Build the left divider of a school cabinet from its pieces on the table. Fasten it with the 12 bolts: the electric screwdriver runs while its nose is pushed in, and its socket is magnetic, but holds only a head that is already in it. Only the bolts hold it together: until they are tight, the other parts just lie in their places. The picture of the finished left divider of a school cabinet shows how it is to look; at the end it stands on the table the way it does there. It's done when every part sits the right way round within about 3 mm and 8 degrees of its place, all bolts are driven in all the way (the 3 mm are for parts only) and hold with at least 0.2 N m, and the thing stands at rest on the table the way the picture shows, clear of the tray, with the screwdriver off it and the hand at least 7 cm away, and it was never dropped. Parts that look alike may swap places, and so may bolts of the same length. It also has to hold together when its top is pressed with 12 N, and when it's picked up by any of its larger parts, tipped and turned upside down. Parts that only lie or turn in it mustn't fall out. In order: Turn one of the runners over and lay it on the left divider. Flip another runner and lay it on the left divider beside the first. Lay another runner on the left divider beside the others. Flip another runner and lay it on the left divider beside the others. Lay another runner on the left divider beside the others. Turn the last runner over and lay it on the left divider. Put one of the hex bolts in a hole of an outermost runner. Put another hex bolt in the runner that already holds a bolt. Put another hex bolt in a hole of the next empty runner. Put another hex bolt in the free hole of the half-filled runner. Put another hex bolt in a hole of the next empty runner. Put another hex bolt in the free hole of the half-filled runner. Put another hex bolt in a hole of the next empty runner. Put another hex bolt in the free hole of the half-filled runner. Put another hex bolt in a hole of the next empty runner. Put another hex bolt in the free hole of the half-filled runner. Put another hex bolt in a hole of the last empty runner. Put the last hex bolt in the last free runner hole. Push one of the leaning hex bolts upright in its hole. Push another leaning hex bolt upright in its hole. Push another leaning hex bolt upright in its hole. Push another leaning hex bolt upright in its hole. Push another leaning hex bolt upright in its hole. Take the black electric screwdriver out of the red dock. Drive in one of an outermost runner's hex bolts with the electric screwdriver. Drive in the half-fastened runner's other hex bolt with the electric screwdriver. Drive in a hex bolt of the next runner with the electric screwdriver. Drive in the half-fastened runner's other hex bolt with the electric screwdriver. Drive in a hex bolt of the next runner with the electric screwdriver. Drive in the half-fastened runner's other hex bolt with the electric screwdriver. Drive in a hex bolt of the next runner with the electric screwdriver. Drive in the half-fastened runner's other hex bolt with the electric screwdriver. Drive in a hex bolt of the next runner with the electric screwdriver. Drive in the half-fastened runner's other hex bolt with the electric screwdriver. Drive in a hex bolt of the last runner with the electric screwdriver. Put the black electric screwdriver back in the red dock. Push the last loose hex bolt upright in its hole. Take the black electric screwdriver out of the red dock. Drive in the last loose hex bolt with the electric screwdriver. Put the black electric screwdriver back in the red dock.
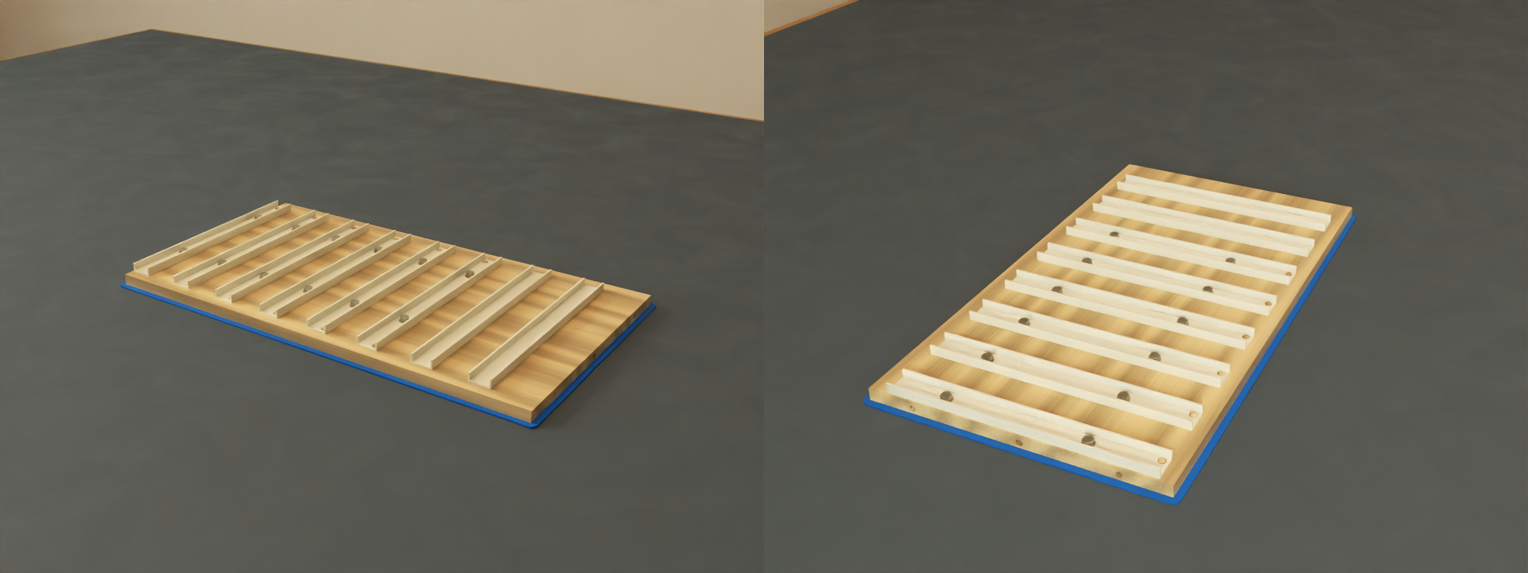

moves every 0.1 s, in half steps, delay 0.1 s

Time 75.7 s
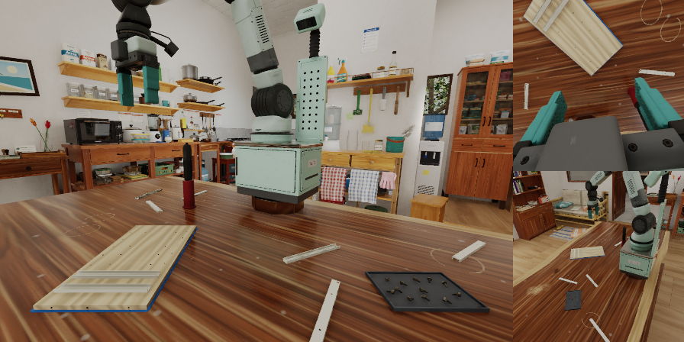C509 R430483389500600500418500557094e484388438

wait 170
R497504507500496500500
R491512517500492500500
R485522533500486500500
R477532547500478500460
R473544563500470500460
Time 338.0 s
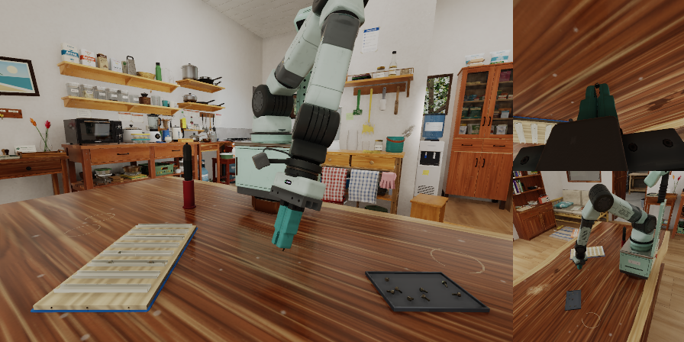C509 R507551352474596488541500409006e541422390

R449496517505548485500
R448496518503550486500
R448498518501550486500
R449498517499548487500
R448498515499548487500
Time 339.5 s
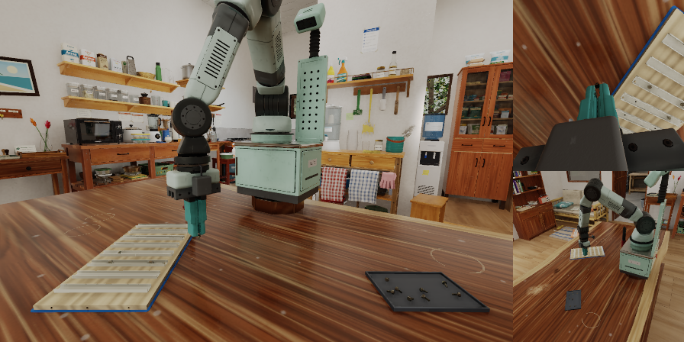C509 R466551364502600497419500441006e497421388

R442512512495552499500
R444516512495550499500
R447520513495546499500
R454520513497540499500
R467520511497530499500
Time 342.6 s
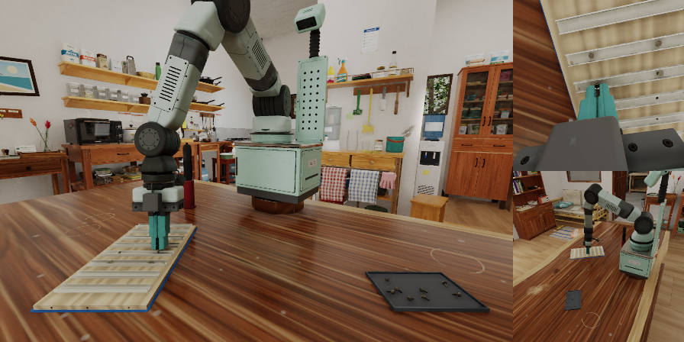C509 R446562369500599489400500500006e479430389

hold
R500500500
R500502500
hold
hold
hold
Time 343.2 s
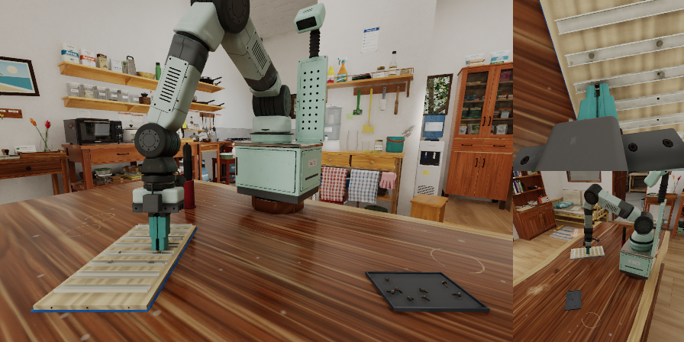C509 R446562369500599489400500500006e479430389

hold
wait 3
R500502500
R500504500
R500504500
R500504500
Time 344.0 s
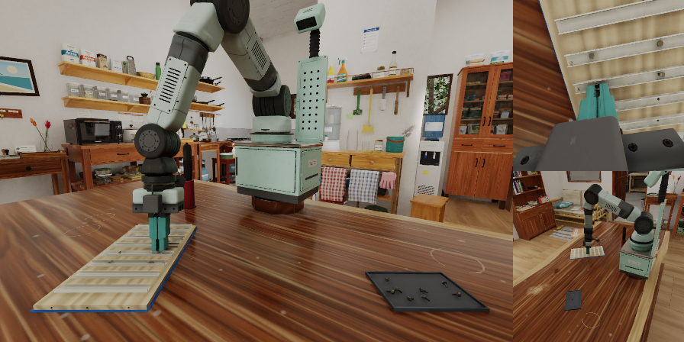C509 R446563369500599489400500500006e478431388

hold
hold
hold
hold
hold
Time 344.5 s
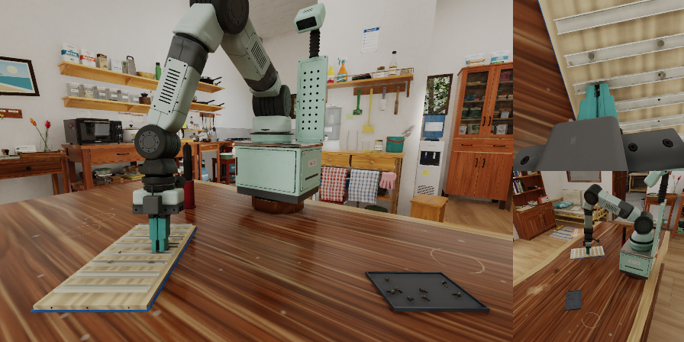C509 R446563369500599489400500500006e478431388

hold
hold
hold
hold
hold
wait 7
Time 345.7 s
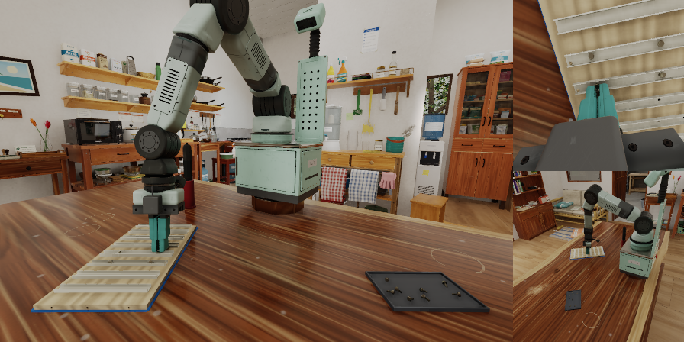C509 R446563369500599489400500500006e478431388

hold
hold
hold
hold
hold
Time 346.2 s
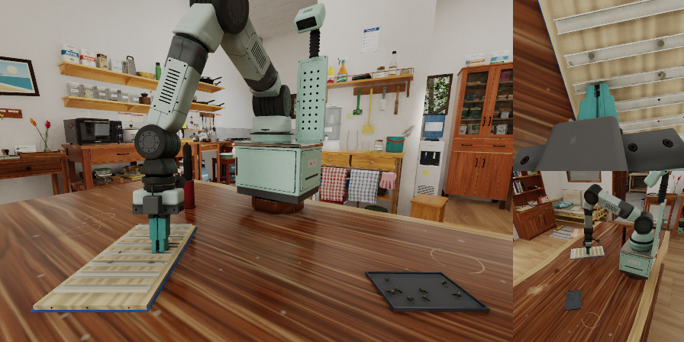C509 R446563369500599489400500500006e478431388

hold
hold
hold
hold
hold
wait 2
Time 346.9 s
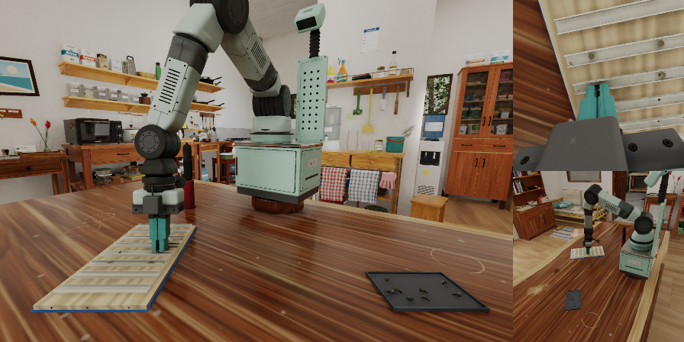C509 R446563369500599489400500500006e478431388

hold
hold
hold
hold
hold
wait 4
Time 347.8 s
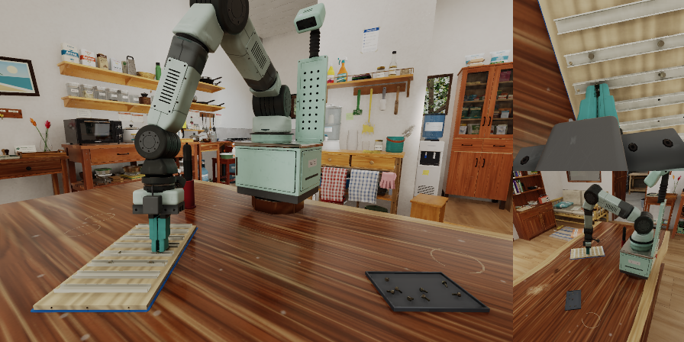C509 R446563369500599489400500500006e478431388

hold
hold
hold
hold
hold
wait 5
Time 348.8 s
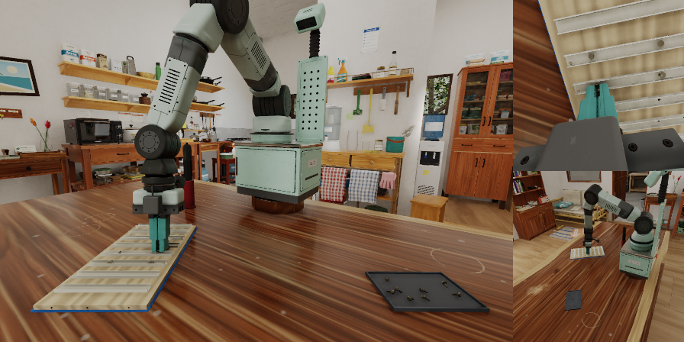C509 R446563369500599489400500500006e478431388

R499500498500500500523
hold
hold
R500502500
hold
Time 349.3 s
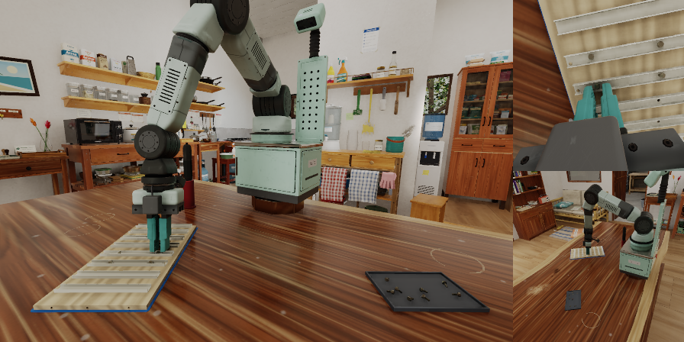C509 R445563368500599489400500500019e478431388

hold
hold
R502496499
R502490499e516496495
R514480496502506496500
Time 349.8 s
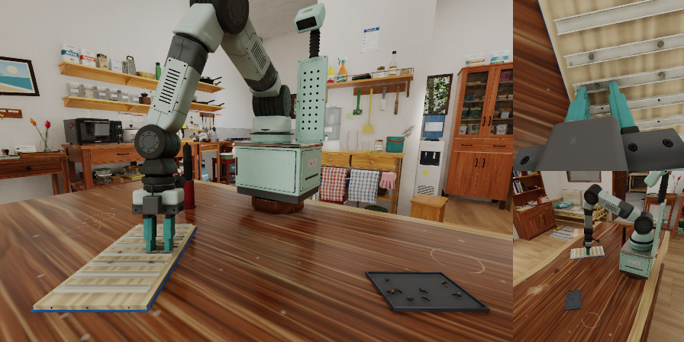C509 R446562368500599489400500500029e479430388

R536468490507510491500
R560464483512516488500
R579468476516522484500
R594474469518528480500
R603478466520530479500e579508480
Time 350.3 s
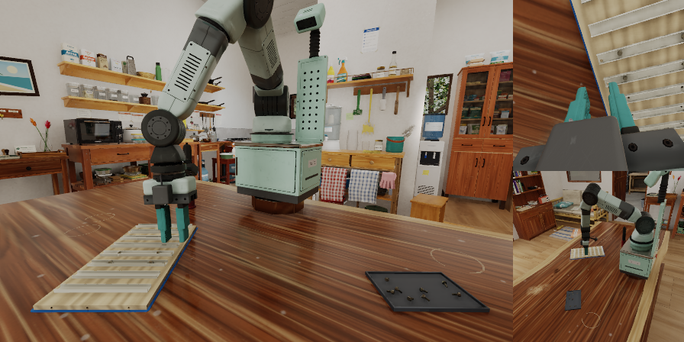C509 R458555365508600496401508512029e494428384

R610484466518530480500
R616490463518530480500
R611494468516528481500e555514490
R612494470517528482500
R609496472517528485500
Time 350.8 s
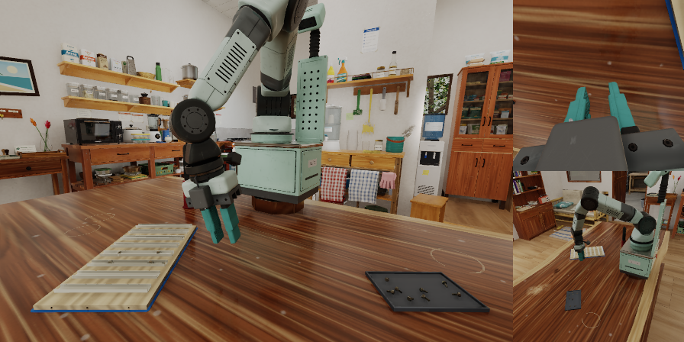C509 R490551355528596509413522543029e515431381

R611498471517528485500
R610500469520530486500e544520495
R606504467520530486500
R608506466521528488500
R610506462522528489500e543534493
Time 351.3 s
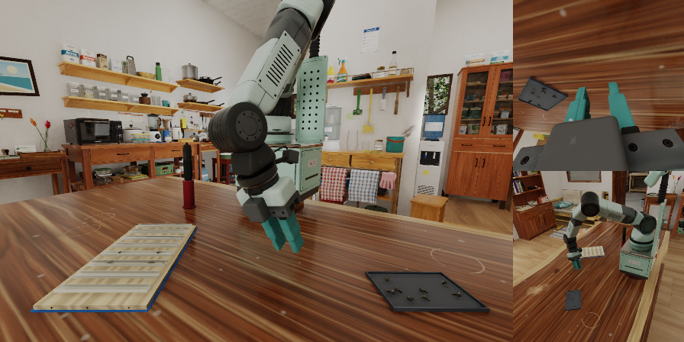C509 R520551347543589516431521569029e526436379

R614510464523530488500
R612512465523532488500
R604518468524530490500
R602524467524528490500e526558489
R581528472522526489500
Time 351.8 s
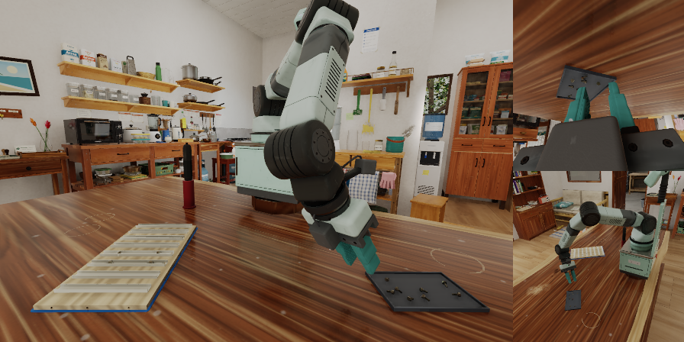C509 R547554339555581521451510587029e534446377

R562528479518522491500
R538520486510514494500
R522514494503506498500
R508508498502502499500
R503502498
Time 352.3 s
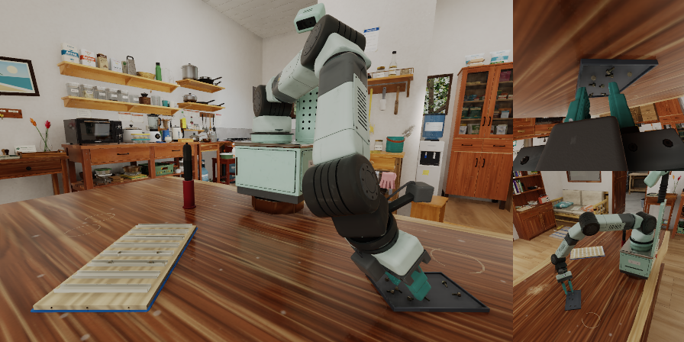C509 R562560334563575523466500594029e537457375

hold
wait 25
R500500500500500500483
R500502500
R502504499
R502506499
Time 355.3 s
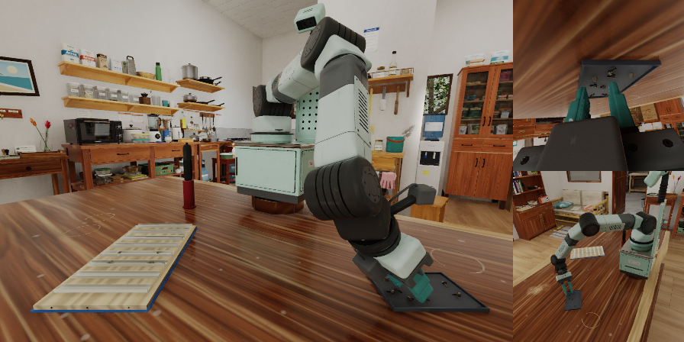C509 R562560333563574523466500594022e537458375

R503506501
R503504501
R502504499
R502506499
R500506500
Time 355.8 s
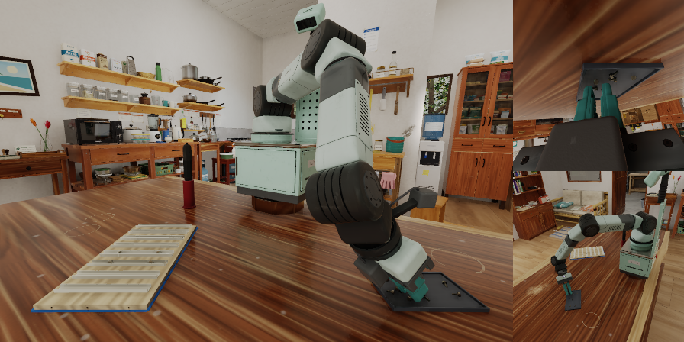C509 R563561333563574523466500594012e537459375

R500504500
R502504499
hold
R500502500
hold
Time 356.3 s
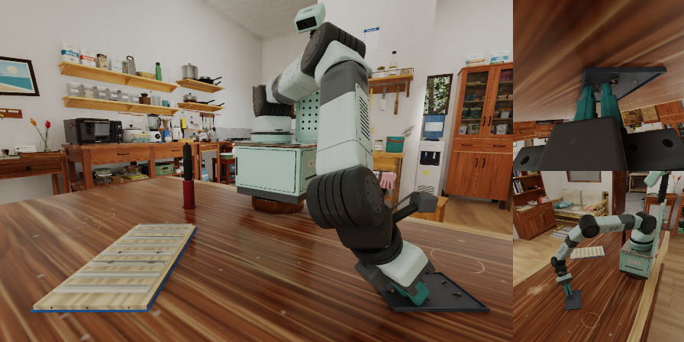C509 R563563333563574523466500594012e537460375

hold
hold
hold
hold
R500500500500500500495
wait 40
R498496501
R499492505
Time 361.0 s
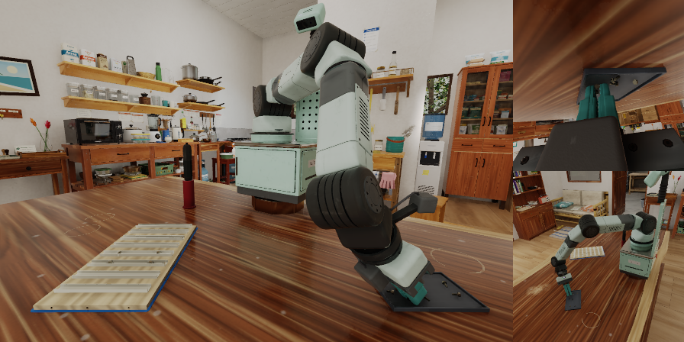C509 R563563333563574523466500594007e536460375

R508488516500496500500
R518490529500494500500
R523496542500492500500e528478511
R525500546500490500500
R520504537500492500500
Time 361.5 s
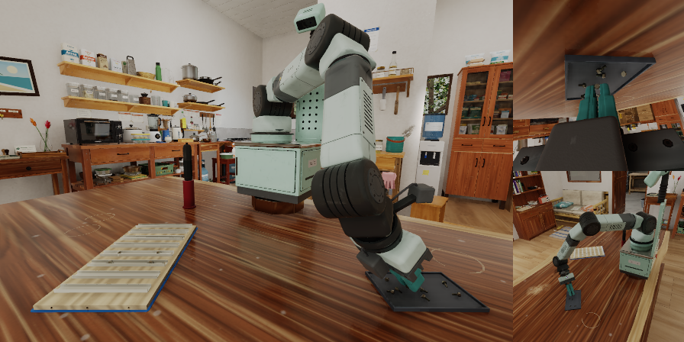C509 R566561339562574525463500593007e540455377

R514506524500496500500
R507506512500498500500
R504504502
R500504500
R500504500
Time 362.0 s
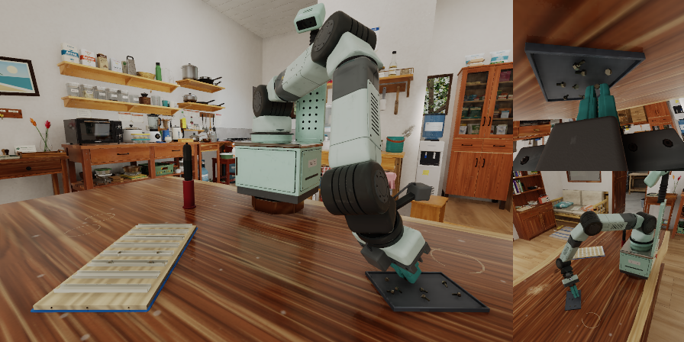C509 R569562345561574527459500591007e543454378

R499504498
hold
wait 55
R500500500500500500505
hold
hold
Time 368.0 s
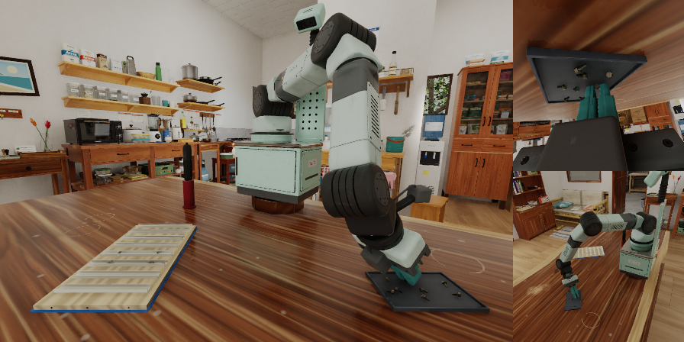C509 R569563345561574527459500591007e543455378

hold
hold
R501496502
R501492502
R502486499504500491500
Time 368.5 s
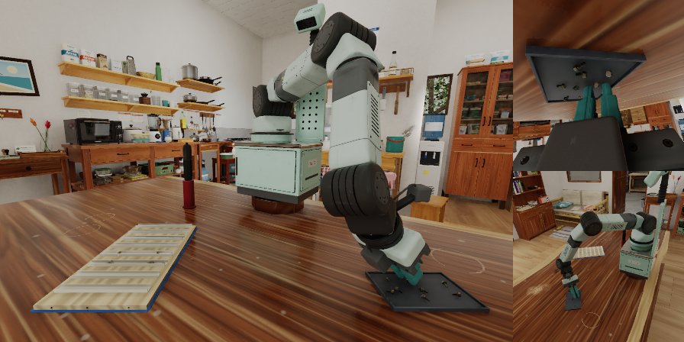C509 R569562345561574527459500591012e543454378

R500482500509500480517
R500482500513500471500
R499484498515500467500
R496492498516500465500
R495498499516500465500
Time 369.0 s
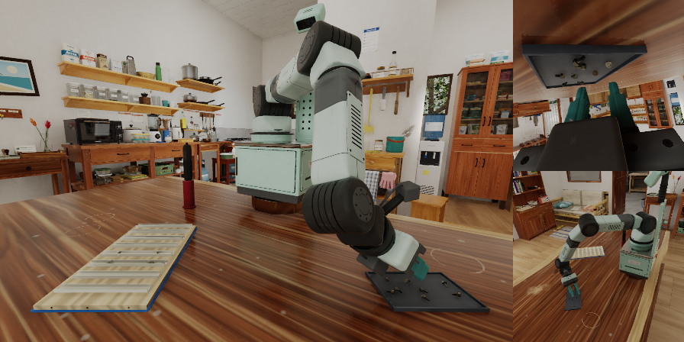C509 R569558345577553535459500591029e531462373

R492502498513500471500
R493504500510500478500e474552495
R497506499504500488500
R499508498501500495500
hold
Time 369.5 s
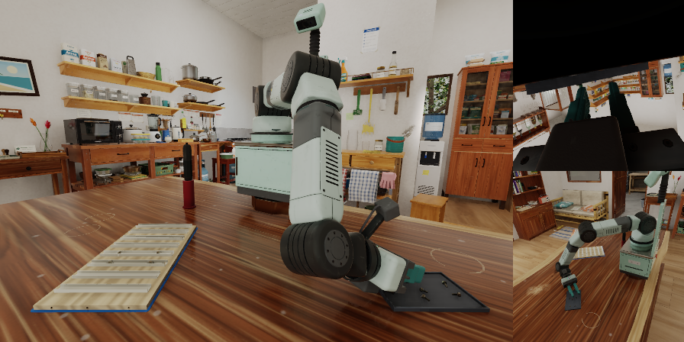C509 R568559344585536539459500591029e525474372

hold
R500500500
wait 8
R500500500500500500483
R498500501500502500500
R498502501
R499504498500502500500
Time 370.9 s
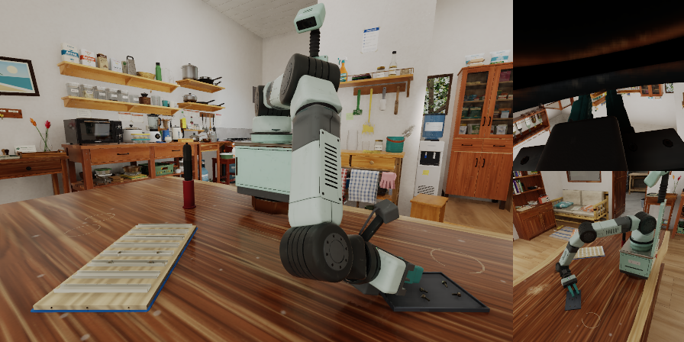C509 R568559344585536538459500591012e524474372

R499506498500502500500
R499504498500504500500
R500504500500504500500
R500504500
R500506500
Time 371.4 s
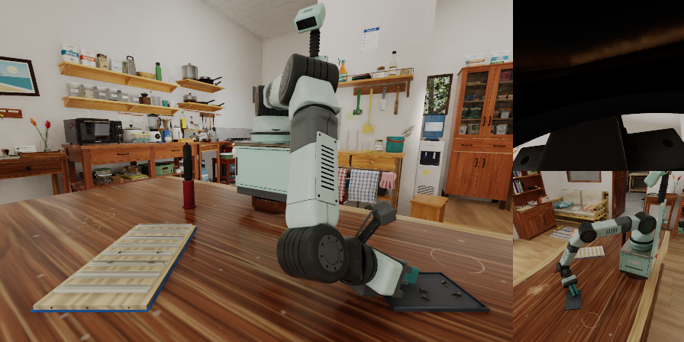C509 R568561344586536536462500592012e524474372

R500506500
R500506500
R500504500
hold
R500502500
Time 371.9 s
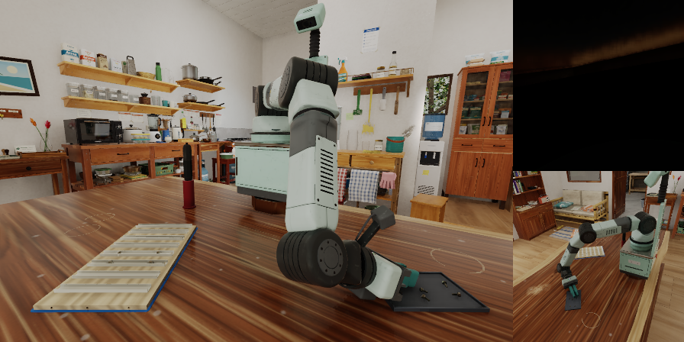C509 R568562344586536536462500592012e524476372

hold
hold
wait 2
R500500500500500500497
hold
hold
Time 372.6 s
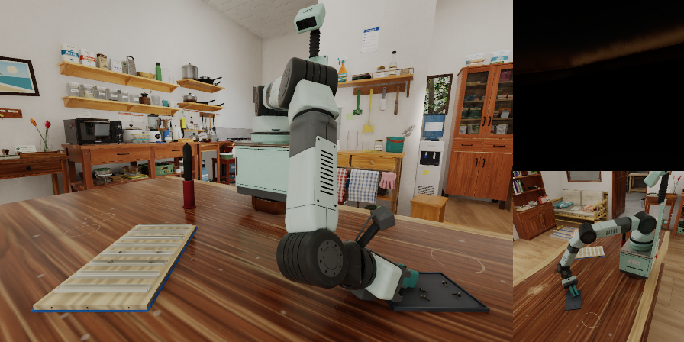C509 R568562344586536536462500592007e524476372

R500500500500500500497
hold
hold
hold
hold
R500500500500500500505
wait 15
R498496501
R497488502
R483480506498496504500
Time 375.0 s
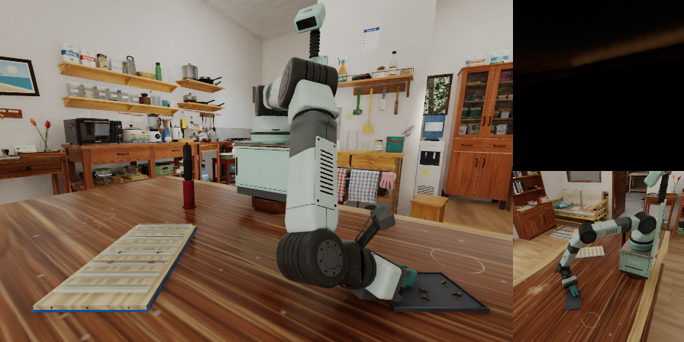C509 R567562344586536536462500592006e524475372

R465472512498492508500
R443470518494486513500
R424470520491480517500e501448502
R408474525489478521500
R398478529488476523500
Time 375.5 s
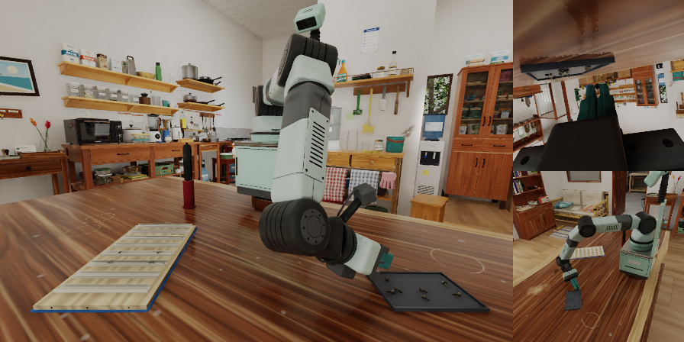C509 R553554348577547543452500587006e523461372

R391482533486474523500
R390484534486472523500e498456508
R390488531483472522500
R389492529482472520500
R385492530482474520500e493464509
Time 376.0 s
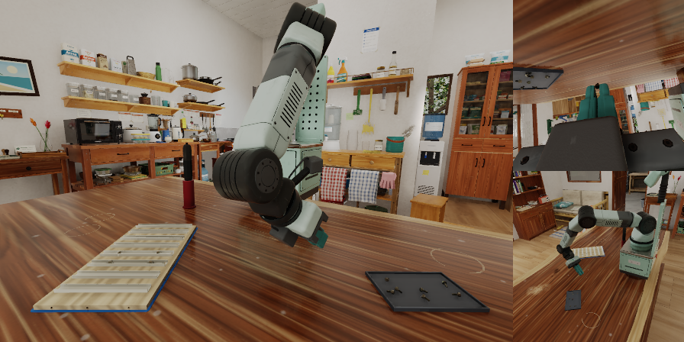C509 R524550357555568550432501574006e521449374

R385492530480474521500
R391494528479472520500
R396498525478474518500
R398500521477474516500e489474509
R395498519477474516500
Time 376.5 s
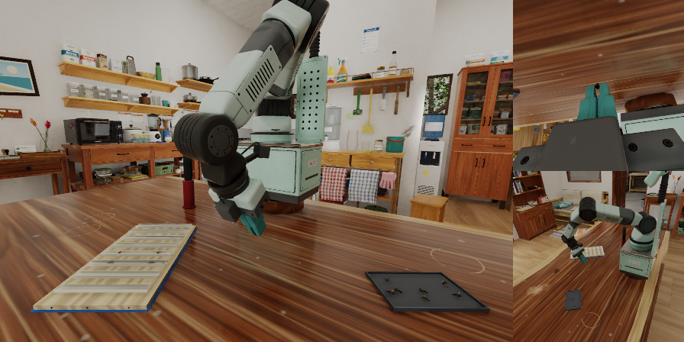C509 R494548364530584544417500555006e517439377

R396500521478474513500
R394502522477474512500
R391506524475474513500
R386510524474474511500e443480513
R390512522473474509500
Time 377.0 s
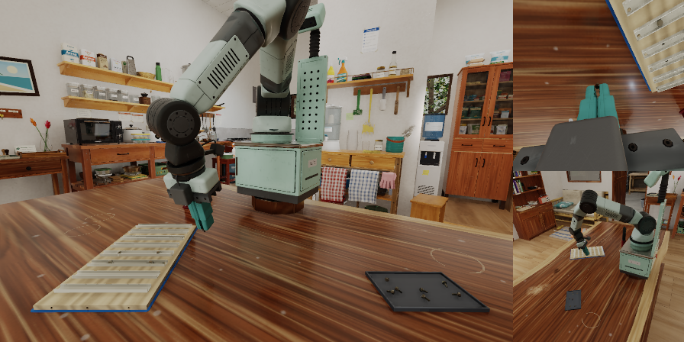C509 R465549370511595529406500534006e505433380

R391514521473474509500
R398516517474476507500
R399516519474476504500
R402522519474476504500e395496542
R417526517479480503500
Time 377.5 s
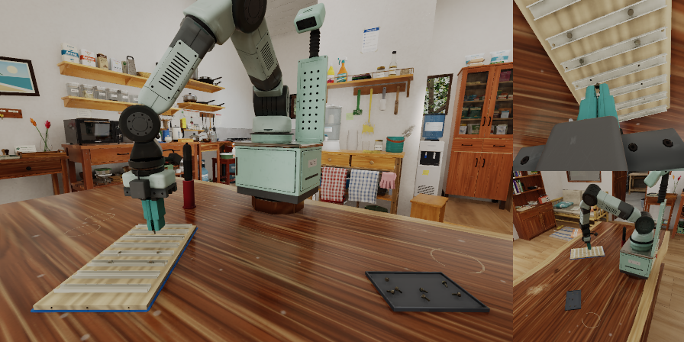C509 R436553376501600506401501510006e479430389

R444528512485486502500
R463528508488490500500
R483522503
R496514500
R502508499
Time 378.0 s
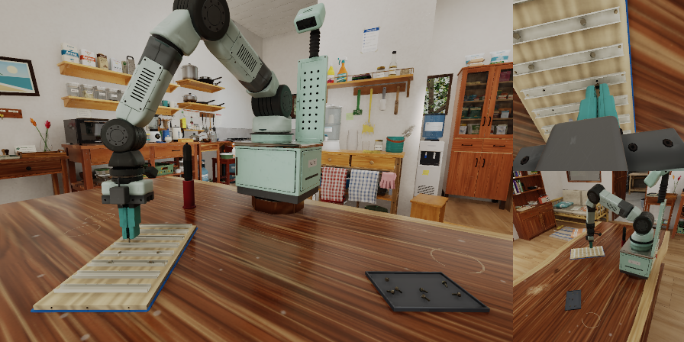C509 R425560378500600495400500500006e466433394

R502504499
R500502500
hold
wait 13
R500502500
hold
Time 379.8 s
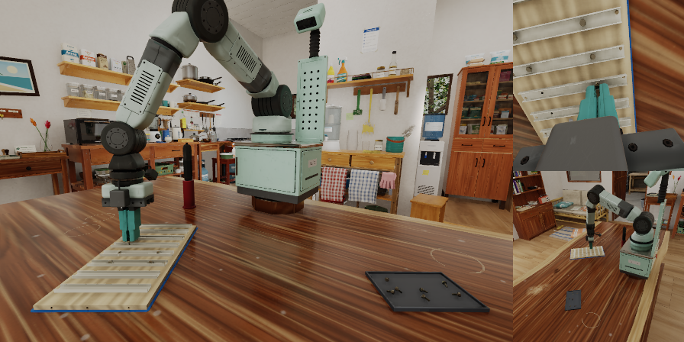C509 R425561378500600496400500501006e466433394

R500502500
R500502500
R500504500
hold
hold
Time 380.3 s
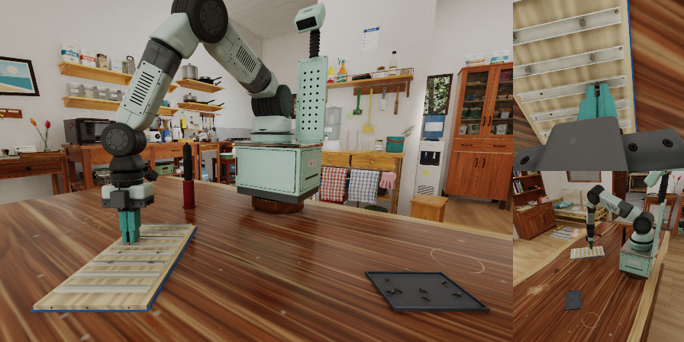C509 R425562378500600496400500501006e466434394

hold
hold
hold
R503502501
hold
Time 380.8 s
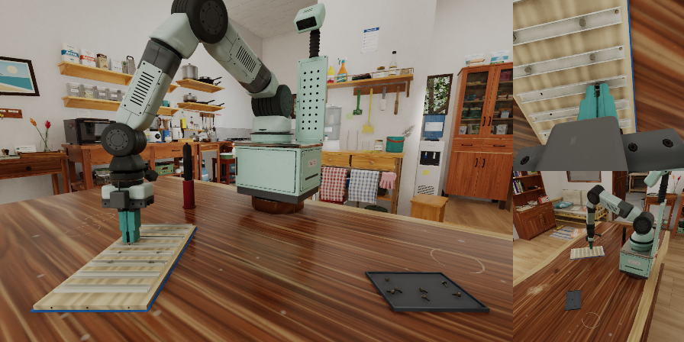C509 R425562378500600496400500501006e466434394

hold
hold
hold
hold
hold
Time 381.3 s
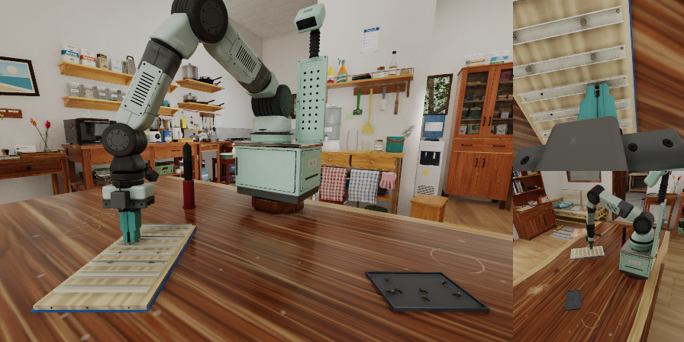C509 R425562378500600496400500501005e466434394

R500502500
R500504500
R500506500
R500506500
hold
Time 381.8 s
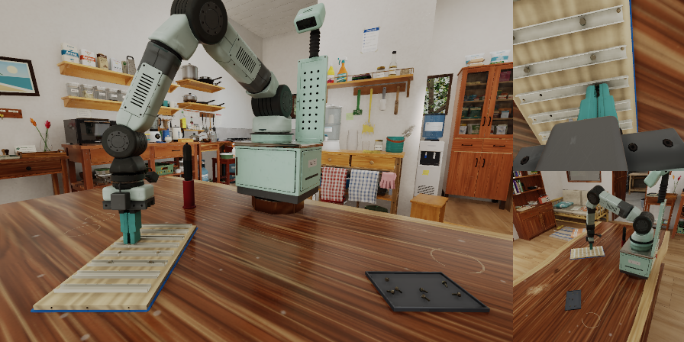C509 R425563378500600496400500501005e465434394

hold
hold
hold
hold
hold
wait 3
